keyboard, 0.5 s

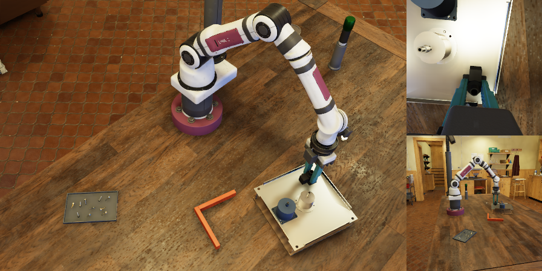R 327 1054 668, -1 100 0, -44 0 90, 22. Camera 1880, 1 79 61, 100 -2 0

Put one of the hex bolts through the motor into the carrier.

> z17
